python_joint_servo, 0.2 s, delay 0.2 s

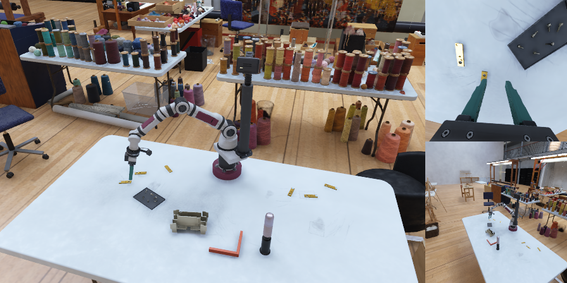R joints 13 49 77 -15 48 -3, 524 -132 84, 20 -7 -98, 37 93 0, 42. Camera 774 1251 1174, -40 -73 -55, -88 48 0
arm.servo_j([0.235, 0.856, 1.348, -0.257, 0.844, -0.050])
arm.gripper.move(0.042)

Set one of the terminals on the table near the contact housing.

arm.servo_j([0.309, 1.026, 1.168, -0.264, 0.804, -0.037])
